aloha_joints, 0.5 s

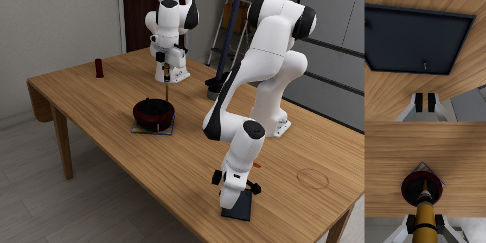R joints 25 -7 26 136 3 49 50, 362 19 267, 3 0 -100, 0 100 0, 29. L joints -34 29 10 127 23 22 -96, 571 571 54, 16 -18 -97, 76 65 0, 8. Camera 1236 1090 859, -57 -63 -53, -75 66 3
[-0.589, 0.503, 0.179, 2.220, 0.407, 0.389, -1.670, 0.10, 0.436, -0.121, 0.462, 2.378, 0.047, 0.863, 0.865, 0.37]

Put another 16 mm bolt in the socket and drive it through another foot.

[-0.635, 0.573, 0.192, 2.211, 0.423, 0.337, -1.732, 0.11, 0.436, -0.114, 0.463, 2.388, 0.048, 0.843, 0.865, 0.00]
